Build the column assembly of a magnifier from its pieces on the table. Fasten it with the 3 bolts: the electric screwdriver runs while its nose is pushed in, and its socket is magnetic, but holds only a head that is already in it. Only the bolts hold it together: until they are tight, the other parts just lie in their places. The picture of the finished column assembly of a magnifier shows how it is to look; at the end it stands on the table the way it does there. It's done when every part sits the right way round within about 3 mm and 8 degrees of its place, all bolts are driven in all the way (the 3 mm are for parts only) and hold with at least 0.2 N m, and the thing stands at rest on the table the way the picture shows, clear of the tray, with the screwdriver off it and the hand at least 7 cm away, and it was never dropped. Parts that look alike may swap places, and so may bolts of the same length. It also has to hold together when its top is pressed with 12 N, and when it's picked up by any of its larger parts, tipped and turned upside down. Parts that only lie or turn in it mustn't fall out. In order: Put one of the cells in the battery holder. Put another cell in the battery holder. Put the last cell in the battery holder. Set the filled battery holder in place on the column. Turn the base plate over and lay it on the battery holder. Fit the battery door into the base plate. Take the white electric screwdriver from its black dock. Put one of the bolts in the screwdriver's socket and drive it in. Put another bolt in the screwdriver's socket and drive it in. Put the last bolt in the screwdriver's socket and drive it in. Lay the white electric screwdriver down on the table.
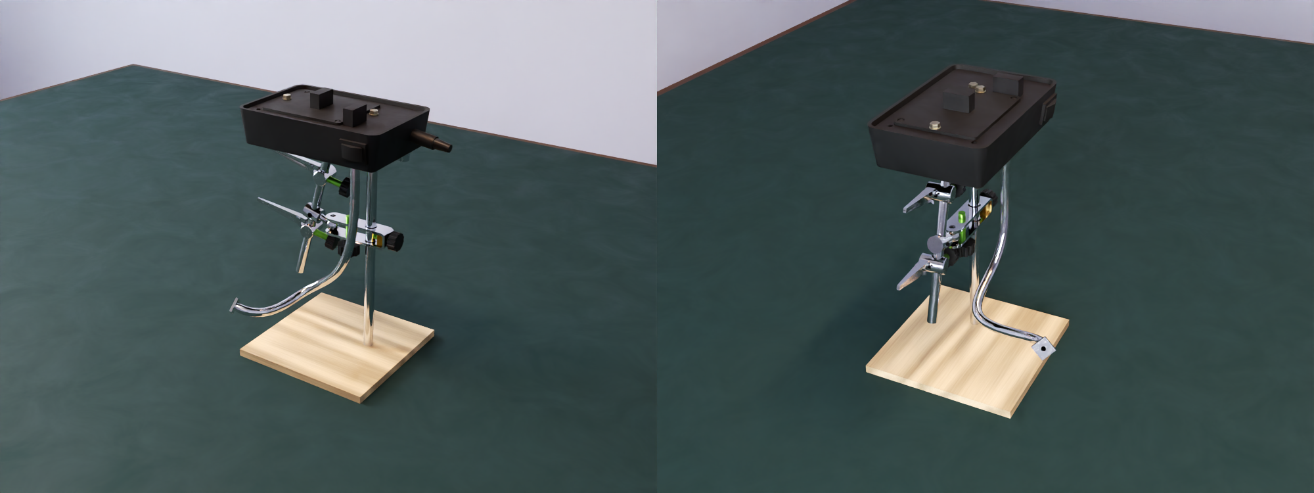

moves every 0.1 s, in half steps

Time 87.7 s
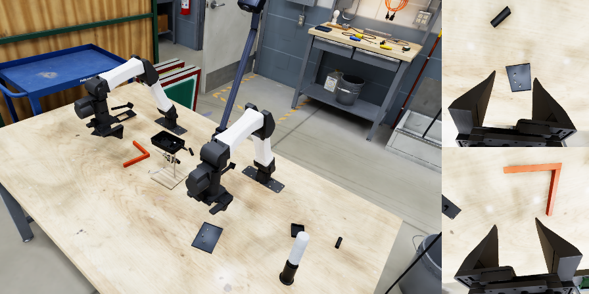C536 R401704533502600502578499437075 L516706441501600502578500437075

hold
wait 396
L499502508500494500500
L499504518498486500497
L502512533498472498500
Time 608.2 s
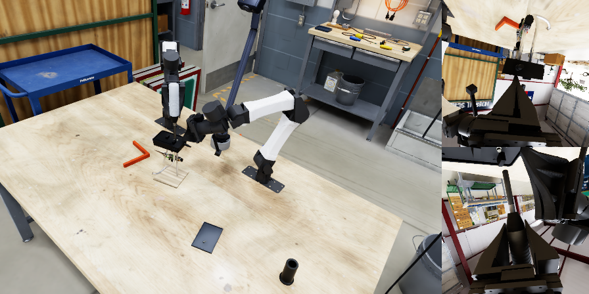C536 R472648494519532407598497518036 L479679498415542531469507405000

R503390496467502494500 L518542503505498481500
R500400500476504496500 L510528504504500489500
R500420500486504498500 L504518499503500492500
R501438496490502498500 L500508502502500498500
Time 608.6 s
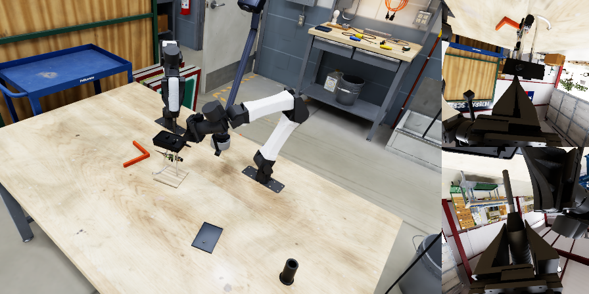C536 R471644496516535408599497516036 L478679498415541532468507405000

R501444492486502498500 L500502502500500498500
L500498498
L501492496
R502428486 L500486498
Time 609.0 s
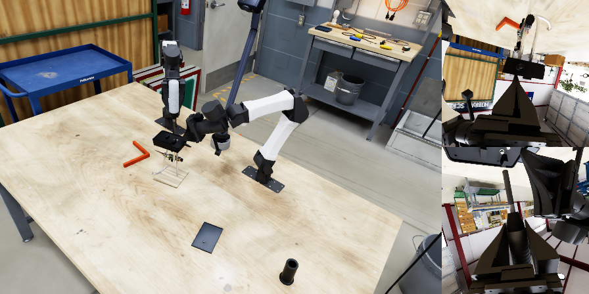C536 R471646497516540410599497516036 L479678498415542532468508405000

L498486500500500502500
hold
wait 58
L503490496
L509484494498500502500
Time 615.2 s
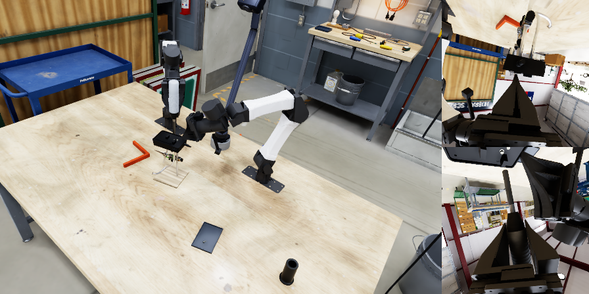C536 R471646497516540410599497516036 L479677498415542532469508405000

L518474491
L526464488
L534456482500498502500
L539454474500496500500
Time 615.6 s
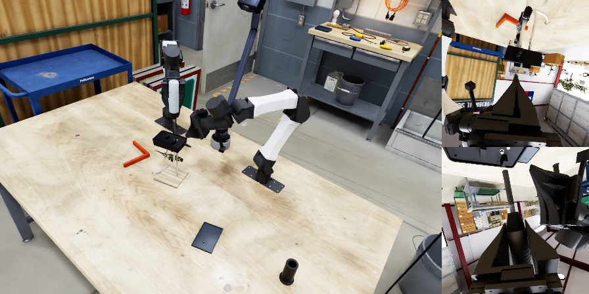C536 R471646497516540410599497516036 L483672496414542531469507405000

L534464459503490492500
L521478441505482483514
L503500423507474473506
L487522410508470467500
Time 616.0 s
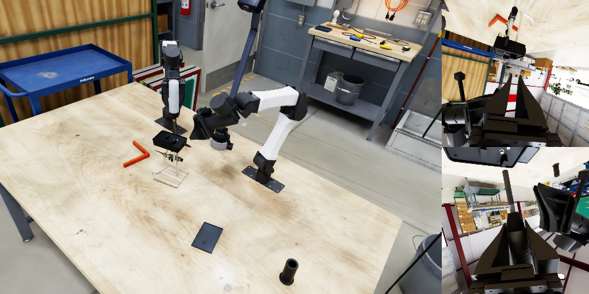C536 R471646497516540410599497516036 L487668485416550522481512402005

L483540400511466463500
L484550396511464461506
L490556393509464461500
L496560396509468461500
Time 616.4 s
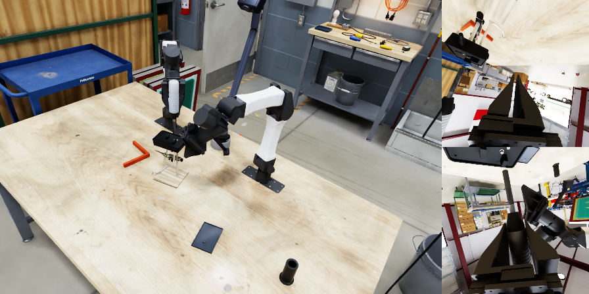C536 R471646497516540410599497516036 L484676465428569508508520402006

L504564397509468461500
L511568400509468461503
L521572404509470461500
L528572408509470461500
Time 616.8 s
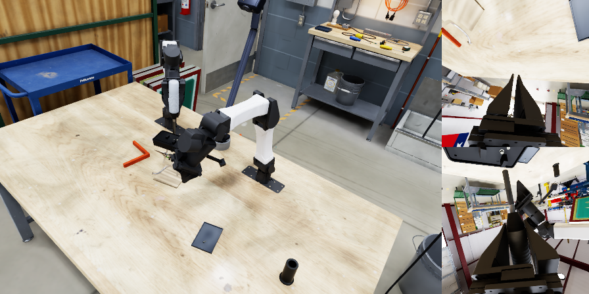C536 R471646497516540410599497516036 L486689445448585499534519408008

L538574413511472461500
L543576418511474461504
L550582422511474461500
L558584427509476461500
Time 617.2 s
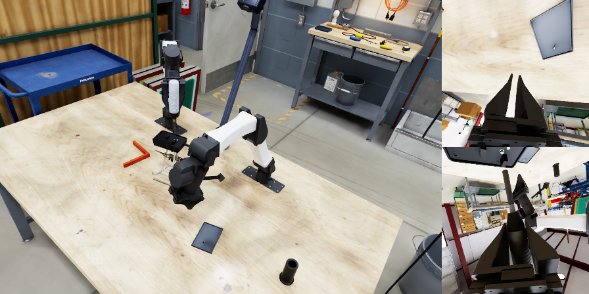C536 R471646497516540410599497516036 L493704429472596497554514417012

L560582435511478463500
L560578446510480465500
L552568460509484471500
L542554471506488479505
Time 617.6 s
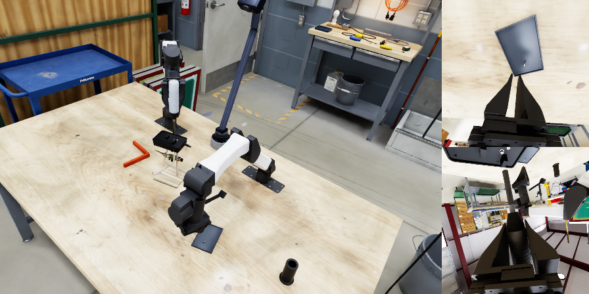C536 R471646497516540410599497516036 L504719418495600501566504425012

L525538482504492489500
L514526490501496494497
L505518497
hold
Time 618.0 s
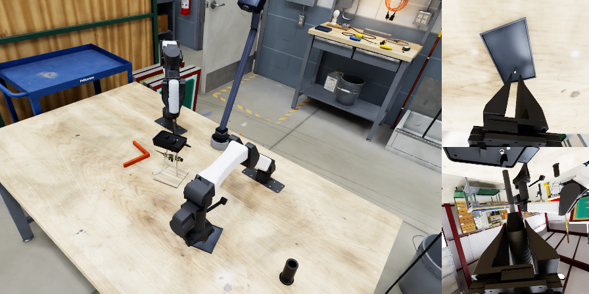C536 R471646497516540410599497516036 L507723416500600502569502427014

hold
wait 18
L502504498500498498500
L500502498498496500500
L500508498498494500500
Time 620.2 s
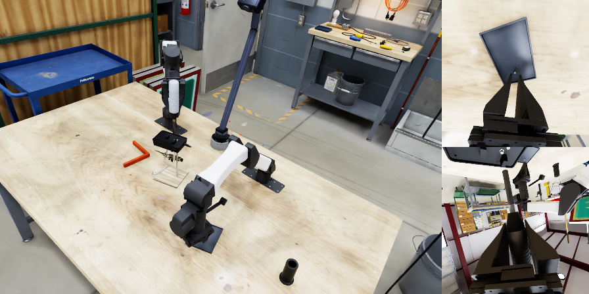C536 R471646497516540410599497516036 L507724416500600502570502428014

L502514498
L502516500500494498500
L502516498
L504518499500496498500
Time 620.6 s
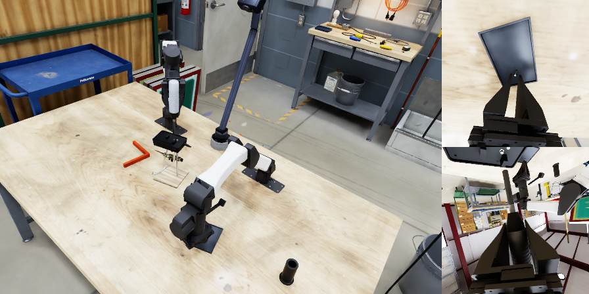C536 R471646497516540410599497516036 L507727416500600502572501430014

L504516499
L500514502
hold
L504510499500498498500
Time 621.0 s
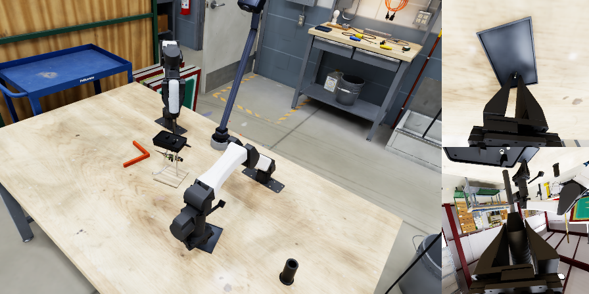C536 R471646497516540410599497516036 L507728416500600502572501431014

L504508499500498498486
hold
hold
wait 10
L506510501
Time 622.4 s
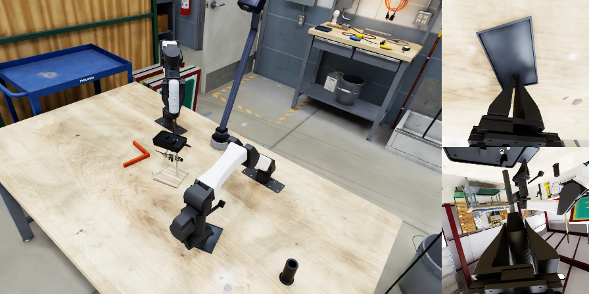C536 R471646497516540410599497516036 L507728416500600502572501431006

L506508501500502498500
L501498504502514498500
L502492502502528498500
L500490500500546500500
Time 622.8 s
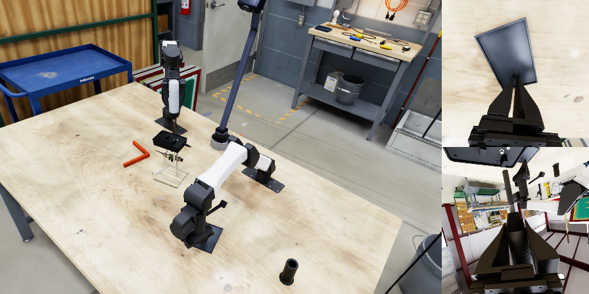C536 R471646497516540410599497516036 L507727416500600502566502425006

L498496502500560502500
L499496504500574502500
L498494502500582502500
L498494500499582504500
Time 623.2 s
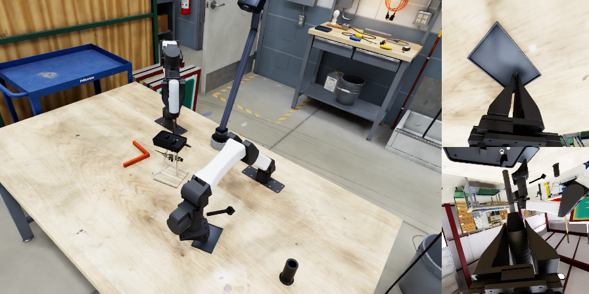C536 R471646497516540410599497516036 L508728417501600503524503403006

L498496500499576504500
L500498500498562502500
L498502502498544502500
L498506502500526502500
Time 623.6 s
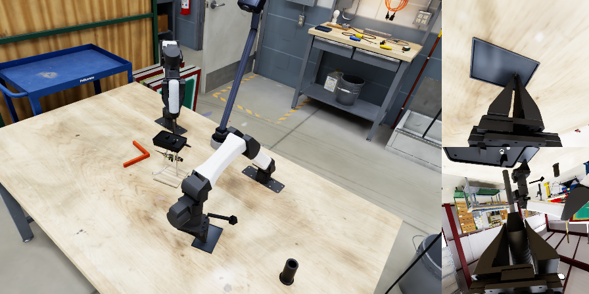C536 R471646497516540410599497516036 L507728417501600502481502402006

L498506500500514502500
L500510502500506500500
L499514504
hold
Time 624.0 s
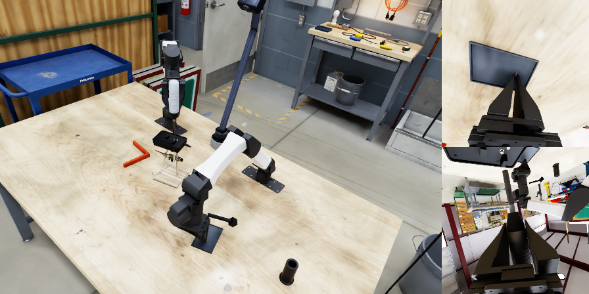C536 R471646497516540410599497516036 L508728416501600502476502403006

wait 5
L502514502502500500514
L504514501502500500507
L502512502502500498500
hold
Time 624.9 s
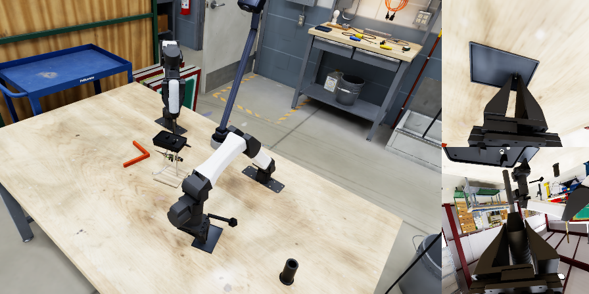C536 R471646497516540410599497516036 L508729416501600502476503403013

hold
L500506498
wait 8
L500504500
L498494500500500502500
L498482498500496502500
L501478496498486502500
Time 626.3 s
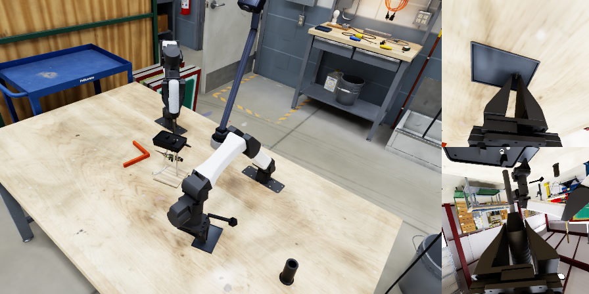C536 R471646497516540410599497516036 L508728417501600503478503403013

L505476493498472500500
L503482496500454498500
L501482496500438498500
L502492498500426498500
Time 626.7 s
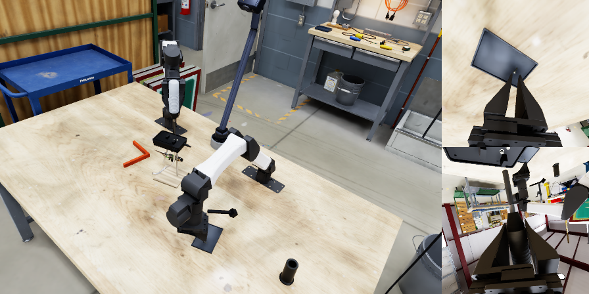C536 R471646497516540410599497516036 L508723416501600502512502401013

L504498501501418496500
L504502499501414496500
L502502498498412498500
L502500498498414498500
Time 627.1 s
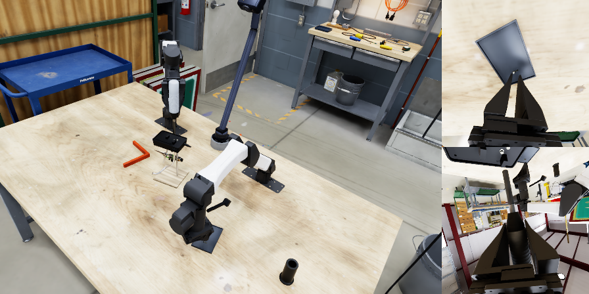C536 R471646497516540410599497516036 L509723416501600503565501424013

L502498498498414498500
L499496494498412498500
L499496494498414498500
L501496494498412500500
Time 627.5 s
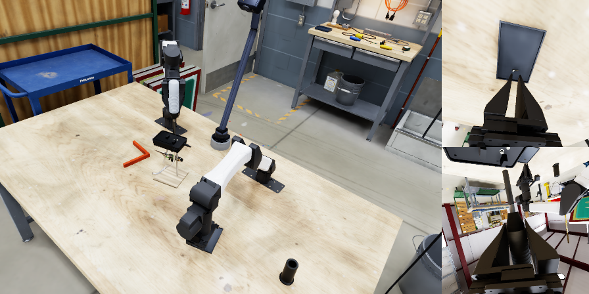C536 R471646497516540410599497516036 L508722415500600502596500474013

L505498497500414498500
L505494497500414498500
L503490496498414498500
L505488497496412499500
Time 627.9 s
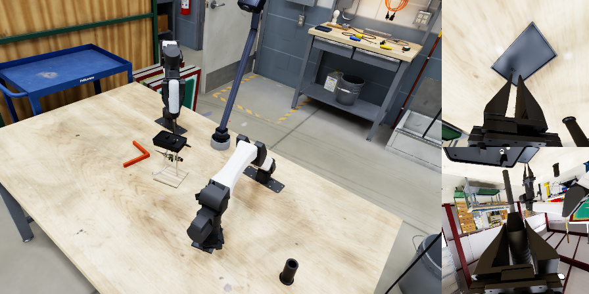C536 R471646497516540410599497516036 L509722415501600503595498533013

L505490497496414499500
L505492497498412498500
L505494497500414498500
L505496497498420498500
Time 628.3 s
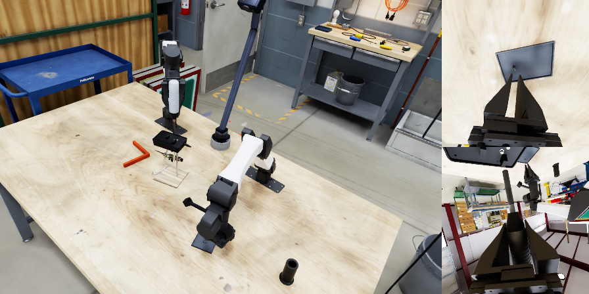C536 R471646497516540410599497516036 L509722415501600503560497580013

L507500497498424498500
L505502497498440500500
L504504499498456500500
L502504500498474500500
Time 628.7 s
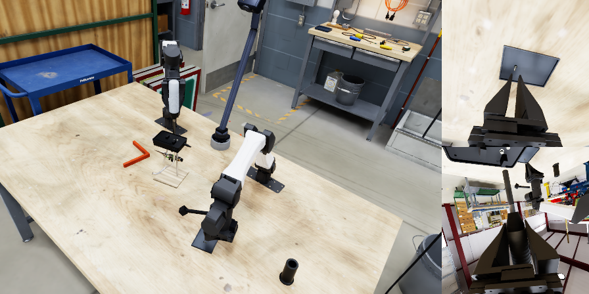C536 R471646497516540410599497516036 L509723415501600502527497596013

L502504498
hold
L500498498
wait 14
L500500498
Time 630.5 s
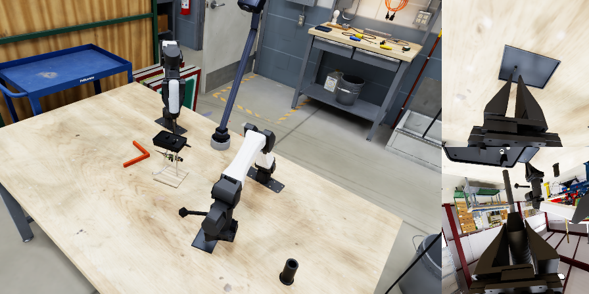C536 R471646497516540410599497516036 L510724415501600503524497597013

L502508498500500500500
L500514500502502500500
L498518500502504502500
L498522500500504502500
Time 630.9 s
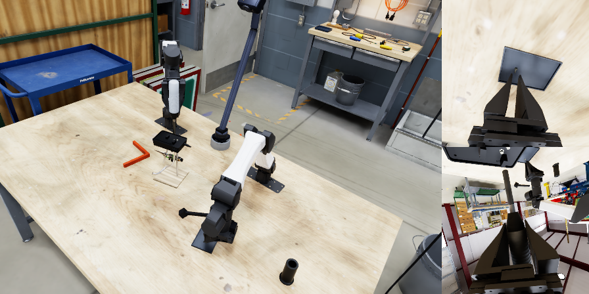C536 R471646497516540410599497516036 L509726415500600502526498597013

L502526500500504500500
L504526501
L500520500
L500514498
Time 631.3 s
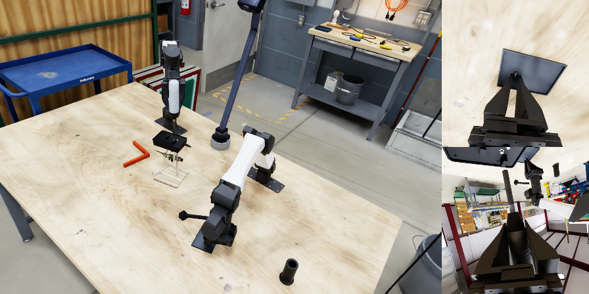C536 R471646497516540410599497516036 L509729415500600502527498596013

L504512499
hold
hold
L504510501502500498487
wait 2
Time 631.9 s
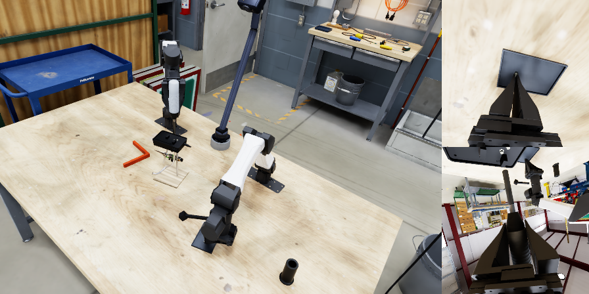C536 R471646497516540410599497516036 L509729415500600503527497596001

hold
hold
hold
hold
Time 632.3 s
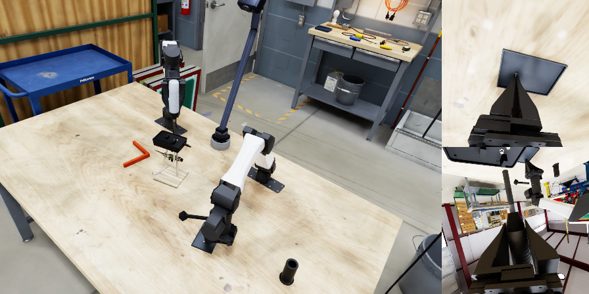C536 R471646497516540410599497516036 L509729415500600503527498596001

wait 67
R502420486470498497500 L500502500500500500500
R504410489466494498500 L496492499498502500500
R510406490461486501500 L492478501497502504500
R514408490460480505500 L483464507496504510500
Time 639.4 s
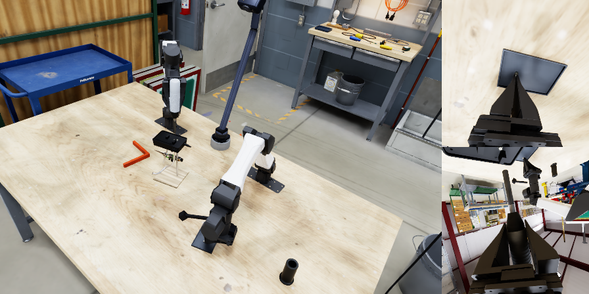C536 R472645496519538409598499520036 L509728415500600502528498596001

R516404493458474509500 L469446517497508518500
R519396497454470510500 L456432529496512524500
R522390502451468512500 L448422540494516532500
R523390506449466513500 L445416549494520535500
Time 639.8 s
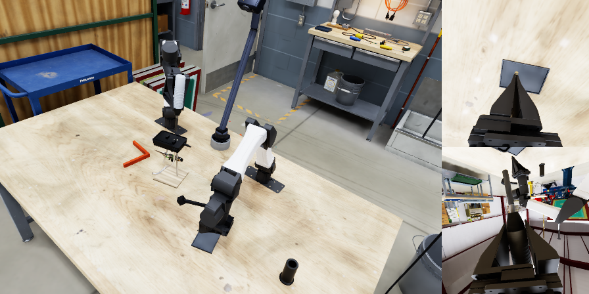C536 R475640497534531411592510539036 L501717420484599500534505594001

R521394506451470512500 L444412553495520538500
R515394505452476510500 L445408557493522537500
R511398504456482507500 L453408561493522537500
R511398504456482507500 L458406566493524539500
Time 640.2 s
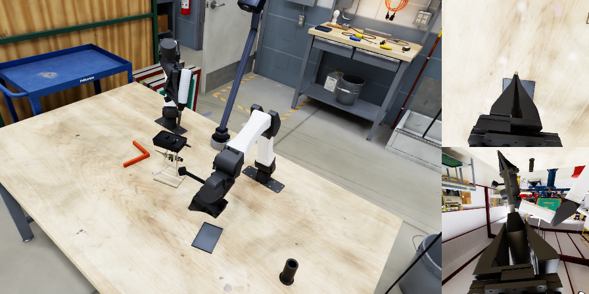C536 R478636498547524415583522552036 L491699430460592500544519588001

R517396505454478508500 L464406569493526539500
R526392503452472510500 L467408571493526537500
R530392503451468512500 L472410576491526537500
R532396506453466514500 L478412579491526537500
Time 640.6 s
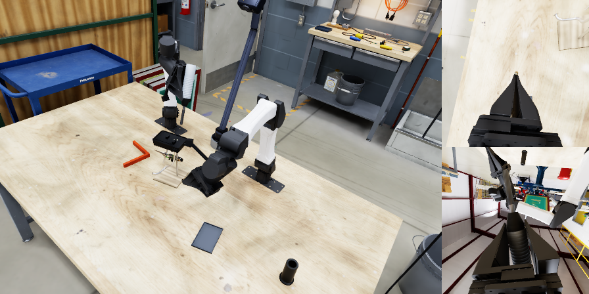C536 R482631498559519422571534562036 L484682444438578505551535578001

R531400509453466514500 L488414581491528537500
R532402512451466514500 L495412584491530537500
R530406513451468512500 L501416586491530537500
R526412515454472508500 L507420587492528535500
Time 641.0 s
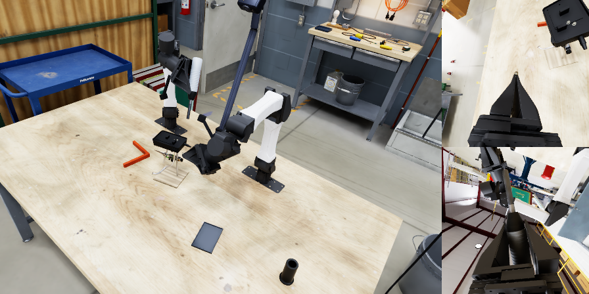C536 R488624499574515434552550569036 L482665460422561515554553565001

R522418514458478507500 L511426587492528533500
R514422513463484504500 L513428586492528531500
R506426509467490500500 L514440571493522527500
L512452557497516520500
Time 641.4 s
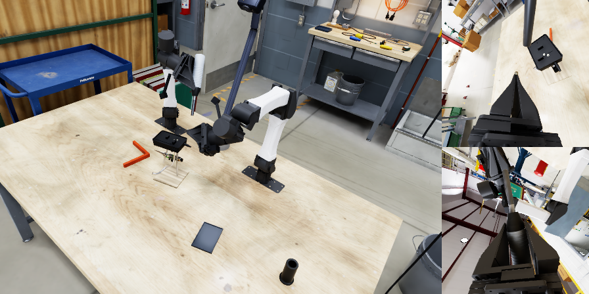C536 R491621500580512441543557570036 L485651475415545527552567553001

R505438509474496499500 L511466541498510512500
L508476524
L504486513
hold
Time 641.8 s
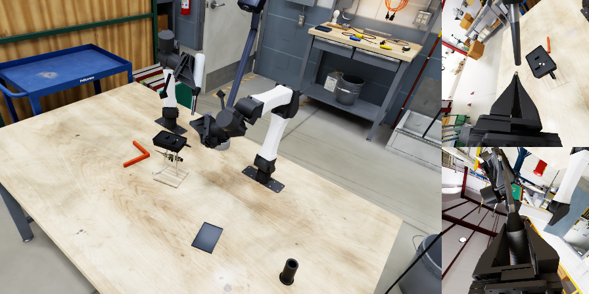C536 R491621500580512441542558570036 L486647481414541530551570550001

L501492504
hold
hold
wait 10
L501496504
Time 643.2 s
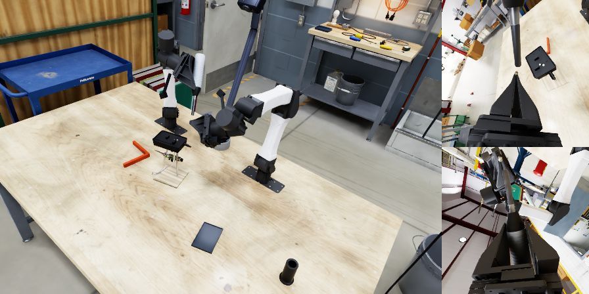C536 R491621500580512441542558570036 L486646481414541530551570550001

L505498507500500500500
L510500512
L510498514
L506492513
